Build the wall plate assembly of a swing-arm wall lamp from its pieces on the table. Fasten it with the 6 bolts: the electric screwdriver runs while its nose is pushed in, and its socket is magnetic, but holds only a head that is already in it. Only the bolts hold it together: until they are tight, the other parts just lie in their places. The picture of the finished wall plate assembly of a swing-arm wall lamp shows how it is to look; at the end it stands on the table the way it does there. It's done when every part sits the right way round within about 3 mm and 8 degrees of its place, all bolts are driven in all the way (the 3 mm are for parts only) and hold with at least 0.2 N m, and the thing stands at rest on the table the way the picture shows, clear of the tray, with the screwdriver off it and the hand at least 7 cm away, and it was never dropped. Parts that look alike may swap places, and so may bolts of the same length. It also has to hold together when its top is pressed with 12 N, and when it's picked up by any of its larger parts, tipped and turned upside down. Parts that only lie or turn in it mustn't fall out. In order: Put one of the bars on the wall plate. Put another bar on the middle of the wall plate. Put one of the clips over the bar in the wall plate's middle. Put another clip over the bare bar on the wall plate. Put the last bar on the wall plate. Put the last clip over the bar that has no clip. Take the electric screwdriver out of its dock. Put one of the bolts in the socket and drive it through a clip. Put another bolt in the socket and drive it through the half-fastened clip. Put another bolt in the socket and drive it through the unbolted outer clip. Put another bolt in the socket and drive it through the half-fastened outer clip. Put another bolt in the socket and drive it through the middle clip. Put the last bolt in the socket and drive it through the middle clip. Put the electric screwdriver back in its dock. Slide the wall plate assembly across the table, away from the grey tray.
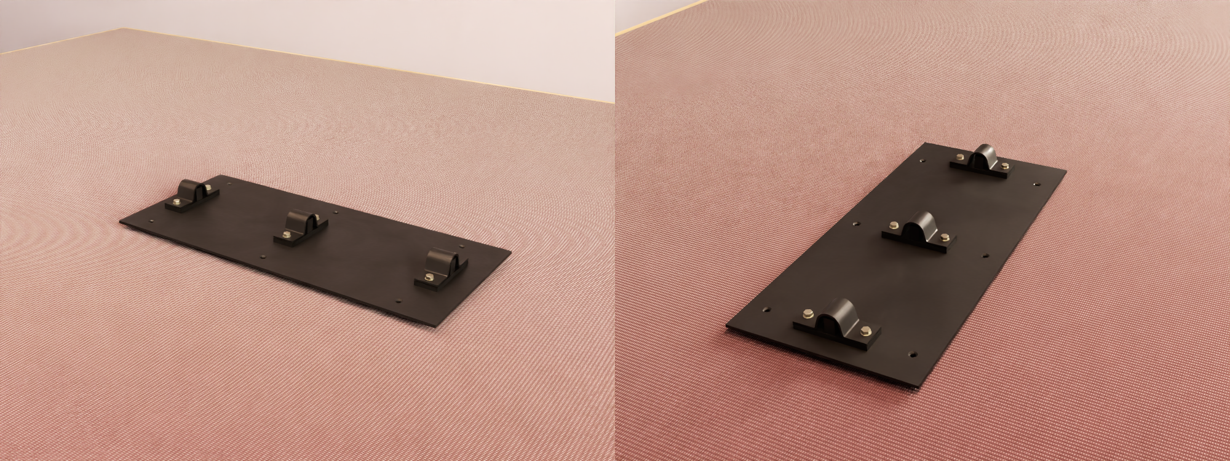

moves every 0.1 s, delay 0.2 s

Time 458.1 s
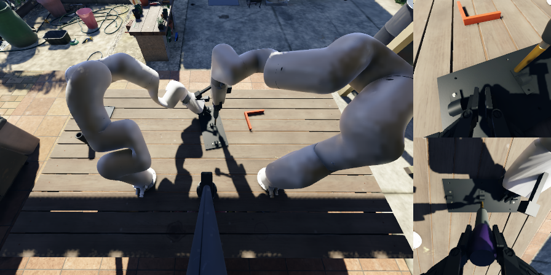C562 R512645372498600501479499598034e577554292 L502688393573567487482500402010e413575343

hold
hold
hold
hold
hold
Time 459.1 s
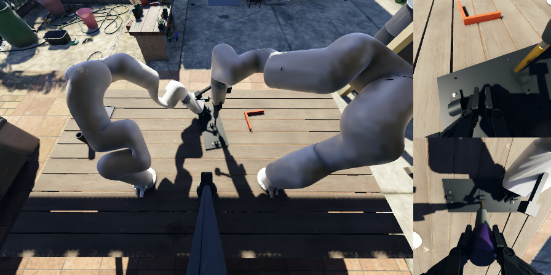C562 R512645372498600501479499598034e577554292 L502688393573567487482500402010e413575343

hold
hold
hold
hold
hold
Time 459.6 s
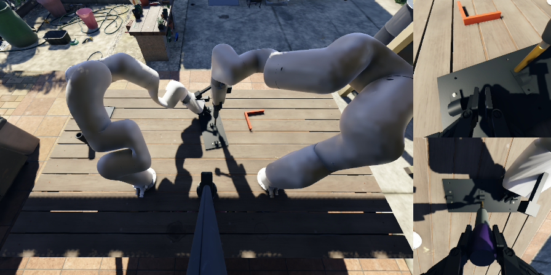C562 R512645372498600501479499598034e577554292 L502688393573567487482500402010e413575343

hold
R501504499 L502508496
R501501499
R501498499 L502507496
R501496499
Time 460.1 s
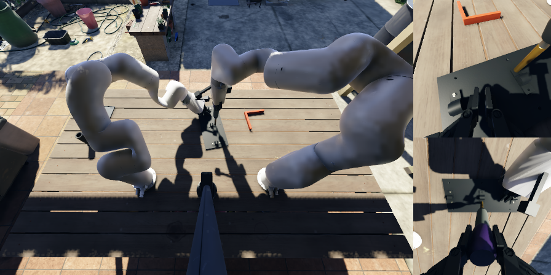C562 R512644373498600501479499598034e577554292 L502688393573567487482500402010e413575343

R500490499 L502505497
R500483500 L502502497
R499478501 L500497498
R500478501 L498491499
R500480501 L492483504
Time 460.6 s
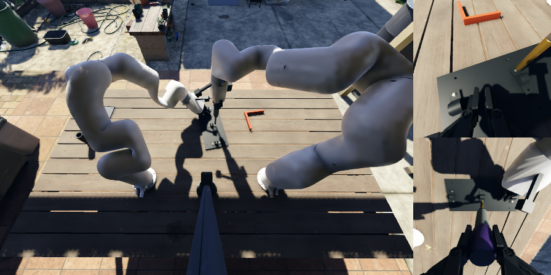C562 R512638372498600500479500598034e578554290 L502688392573567486482499402010e413575342

R500485500 L485480505499499500503
R500490500 L476481503496496502503
R499494501 L469484502493493504503
R500498500 L461490502488488506497
L453494502483482508500
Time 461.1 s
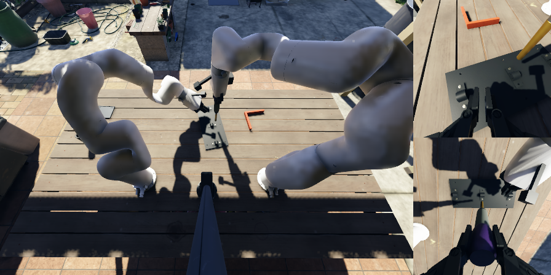C562 R512631373498600500480500598034e579554289 L492678394572568487488494401013e412567333

L450498501480479509500
L448499501479477511500
L444501502478474511500
L446501501479474511500
L446502500480473511500
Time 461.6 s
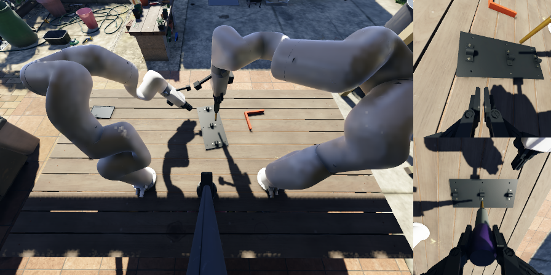C562 R512631372498600500479500598034e579554289 L464677395564576490533461414006e411561323

L445500502481472511500
L446501500482472511500
L447500499483472511500
L446500499483471510500
L446500500484471510500
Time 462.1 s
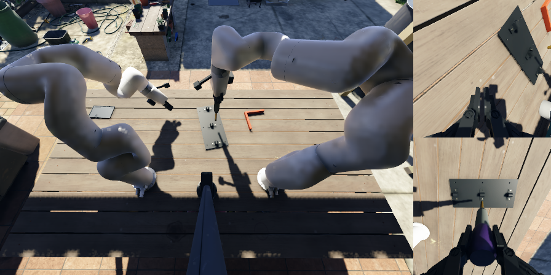C562 R512631372498600500479500598034e579554289 L437677395553584492574449456006e410559317

L445500500485470510500
L444499501486469510500
L444500501487469510500
L445501501488469510500
L445501501489468509500
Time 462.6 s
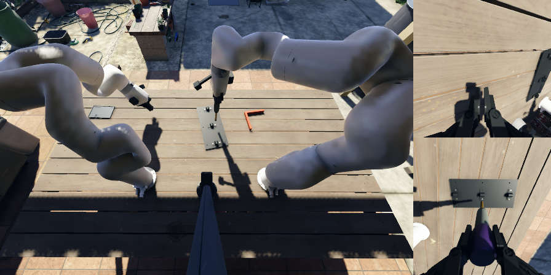C562 R512631372498600500479500598034e579554289 L406677395541591494590460520006e406559316

L445500501490468509500
L444499500490467509500
L446500500491467509500
L445500501492467509500
L446500502493467508500
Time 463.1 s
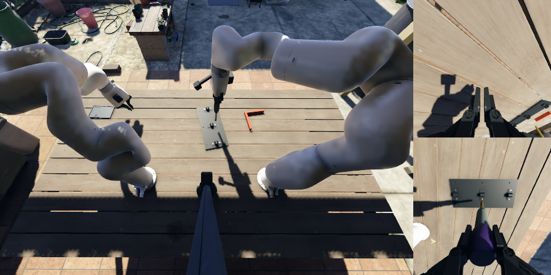C562 R512631372498600500479500598034e579554289 L376677395528596497564484575006e402561319

L445499501494466509500
L447499500495466509500
L448499501497467508500
L448500501498467507500
L448502501498467507500
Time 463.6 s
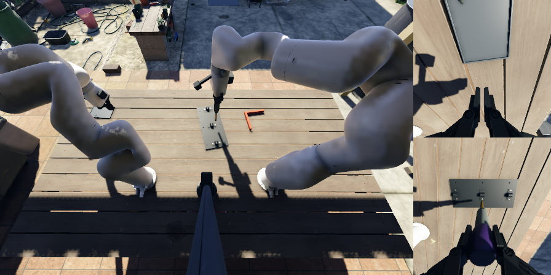C562 R512631372498600500479499598034e579554289 L346677395514599499506500600006e396566325

L455505501499471507500
L466510500500478505500
L477513499500485503500
L488515499500492502500
L495514500500497502500
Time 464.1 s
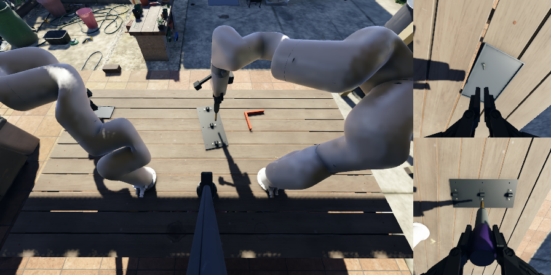C562 R512631372498600500479500598034e579554289 L322680395504600501455500589006e391572332

L499510499
L501505500
hold
hold
hold
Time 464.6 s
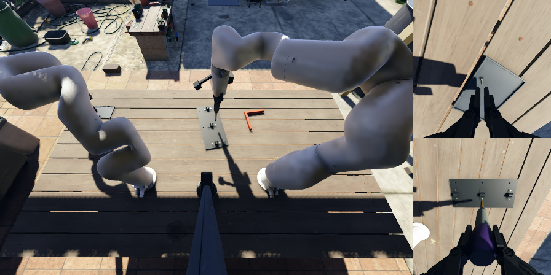C562 R512631372498600500479500598034e579554289 L320685395502600501451500587006e390574334

L500500500
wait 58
L500502499
L500504499
L500508499
L500509500
L500509499
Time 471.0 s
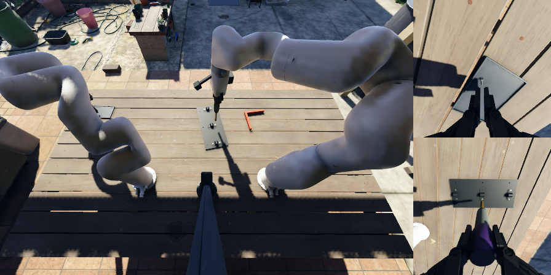C562 R512631372498600500479500598034e579554289 L320687395502600501451500587006e389575335

L500507499
L501505499
L500503501
L500502501
hold
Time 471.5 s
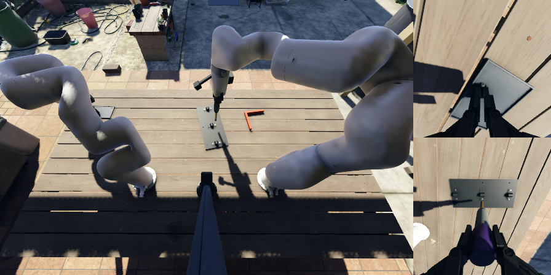C562 R512631372498600500479500598034e579554289 L320691395502600501451500587006e389576336

L500501500
hold
L500502500
L500501500500500500495
hold
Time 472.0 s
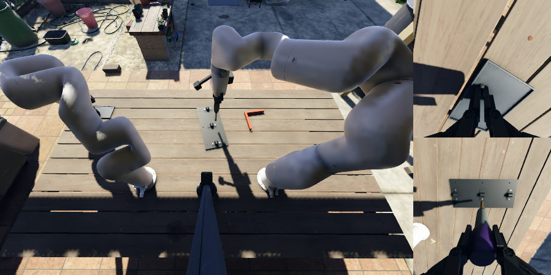C562 R512631372498600500479500598034e579554289 L320691395502600501451500587006e389576336

L500502500
hold
L500499500
hold
L500502500
hold
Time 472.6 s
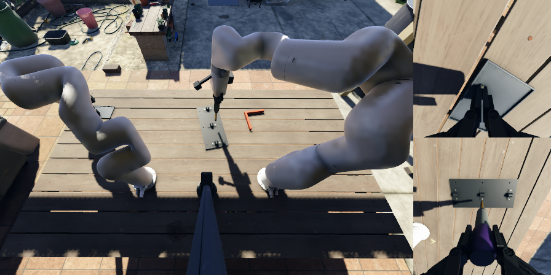C562 R512631372498600500479500598034e579554289 L320691395502600501451500587002e389576336

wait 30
R500499501500501500500 L501501500
R500498501500502500500 L501500500
R500496502500505501500 L501496500
R499494504500510503500 L501489500
R499491507500516504500 L501481500501501500500
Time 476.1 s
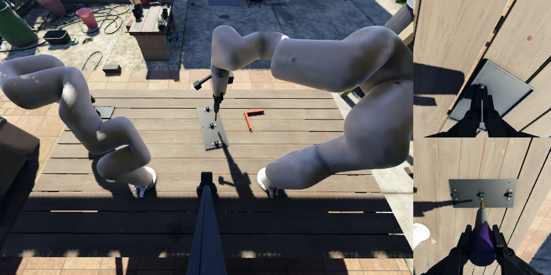C562 R512631373498600500482500598034e579554289 L320691395502600501451500587002e389576336

R500489509500522505500 L505477500500504499500
R499488510499525506500 L514479499500510497500
R499488511498527507500 L525483500500517495500
R500488512498528507500 L534489499501525493500
R500486512497528507500 L545494499502532491500
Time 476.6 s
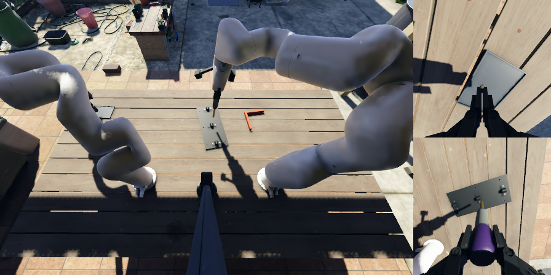C562 R511625378488599501525502597034e579554289 L326680395506600501464501593002e392570330

R499486512496527507500 L550496499504535490500
R499487512495528507500 L554498499505538489500
R499487512495528508500 L554499499507538489500
R499487512495528508500 L555500500508537488500
R499489511494525507500 L553500500510536489500
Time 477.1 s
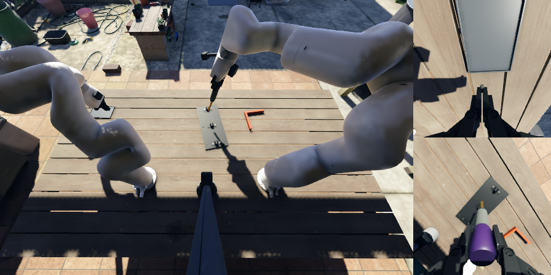C562 R511619384477597503567513573034e579554289 L350678394522598500524495597002e396564323

R497493509494521506500 L553499499511536489500
R497499507496515505500 L552498499513535488500
R496505505498510503500 L556499499515536487500
R496509502499505502500 L553501498516534488500
R496509500499502501500 L553501497517533488500
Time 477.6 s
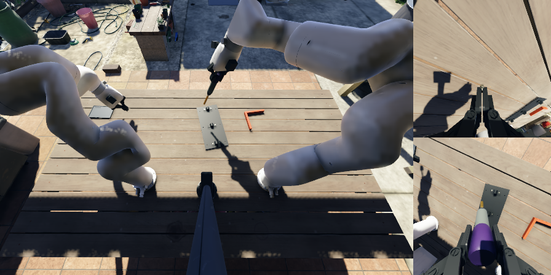C562 R510616389468595505587528540034e579554291 L380678394542591498576467556002e400562319

R497507500 L553500498519533488500
R498504499 L555499499520533488500
L555499498521531488500
R500499500 L556498498523530487500
L554499498523529487500e499501502
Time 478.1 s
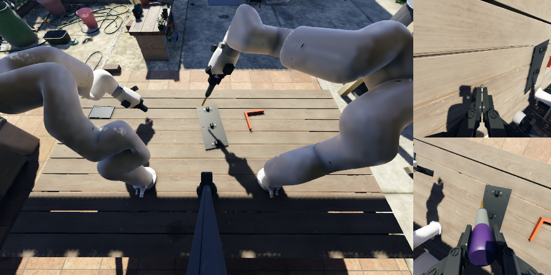C562 R508620389467594505588529537034e578554292 L410678393559581495580441487002e403560318

L553498499524528487500
L553499499526527487500
L552500500527526487500
L552500500528525487500
L553499500529523487500
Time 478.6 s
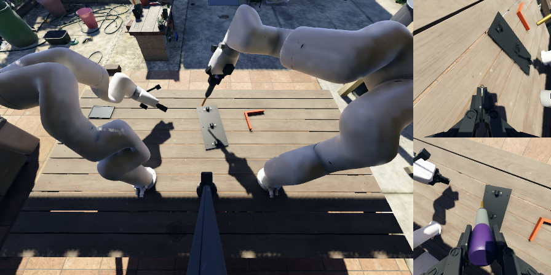C562 R508620389467594505588529537034e578554292 L443677392575566493535452420002e403562321

L553498498527520488500
L550497498525517489500
L545495498520513491500
L538494498514508494500
L531493498508504497500
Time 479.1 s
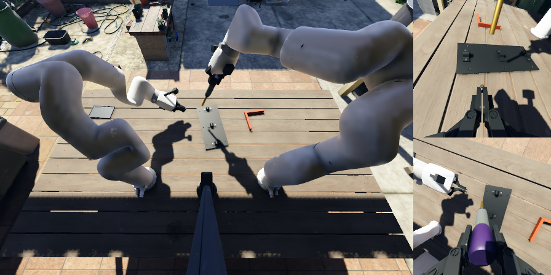C562 R508620389467594505588529537034e578554292 L471675391585552492495493400002e403565328

L527493499503502499500
L523493499
L517495499
L512496499
L506498500
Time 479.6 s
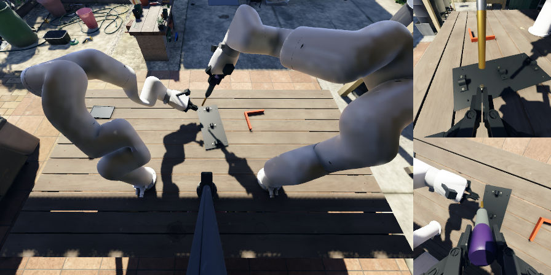C562 R508620389467594505588529537034e578554292 L485672391586550492491500400002e406565328

L502499500
L501500500
hold
hold
hold
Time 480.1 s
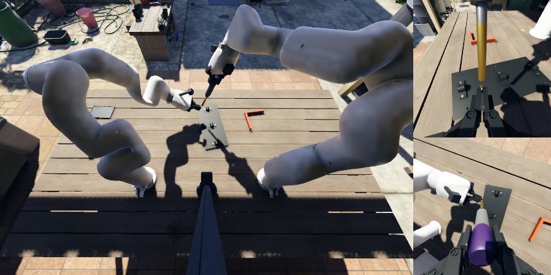C562 R508620389467594505588529537034e578554292 L487671391586550492491500400002e407565328

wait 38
L500499499
L501497499
L503495499
L503493499
L503494499
L502496500
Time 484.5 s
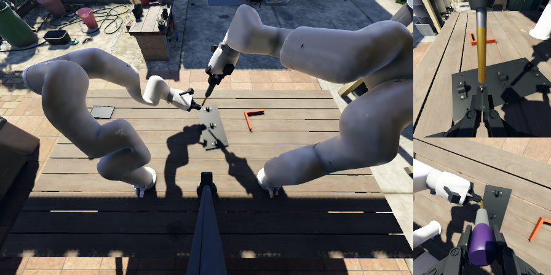C562 R508620389467594505588529537034e578554292 L488670390586550492491500400002e408564327

hold
L501498501
hold
hold
hold
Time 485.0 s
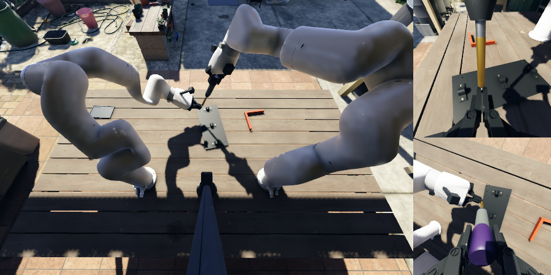C562 R508620389467594505588529537034e578554292 L488668390586550492491500400002e408563326

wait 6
R500500500
hold
R499499500500499500500
R499499500502494500500
R499500500504488500500
R500500500505484500500
R500499500506483500500
R499499500506483500500
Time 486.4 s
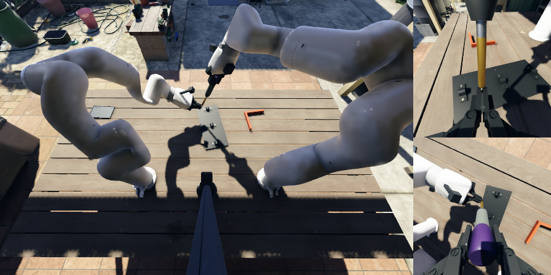C562 R508620389467594505581526552034e578554292 L489668390586550492491500400002e408563326

R499499500506483499500
R500499500506483500500
R501500500506483500500
R500499500506484500500
R500499500507483499500
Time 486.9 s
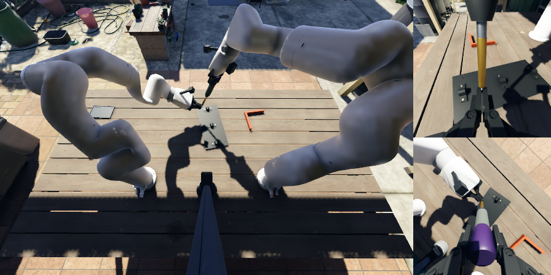C562 R508620389466594505562519576034e579554292 L489668390586550492491500400002e408563326

R500499500507483499500
R501499500506483500500
R501498500506483500500
R500498500507483499500
R499498500507483499500
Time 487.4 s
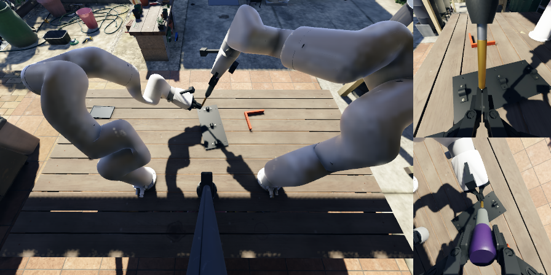C562 R508620389465594504534509594034e579554292 L489668390586550492491500400002e408563326

R501498501506483500500
R501498501506483500500
R500498500507483499500
R500498500507483499500
R501498500506485500500
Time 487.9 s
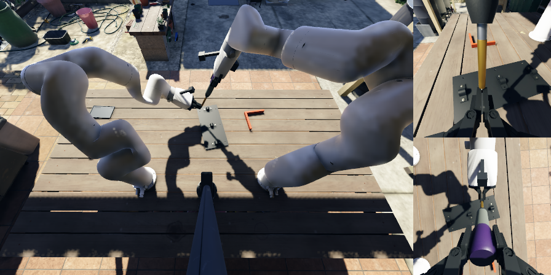C562 R508620389465594503498496600034e579554292 L489668390586550492491500400002e408563326

R501499501504490500500
hold
R500499501501499500500
hold
hold
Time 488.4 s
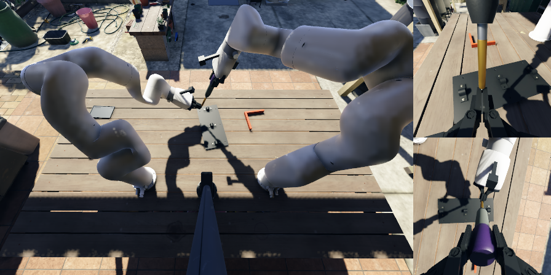C562 R508620389465594503482491598034e579554292 L489668390586550492491500400002e408563326

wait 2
L500500499500500500514
L500500499500500500504
hold
L500500501
hold
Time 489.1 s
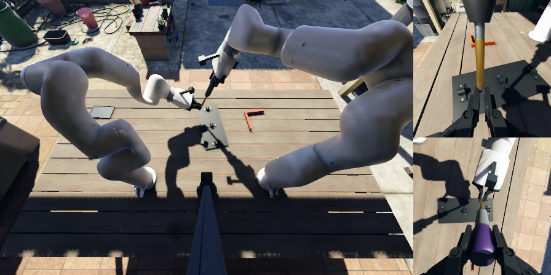C562 R508620389465594504482490598034e579554292 L488668390586550492491499400018e408563326

hold
hold
hold
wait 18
R500497500 L498500500
R501496499 L494501501
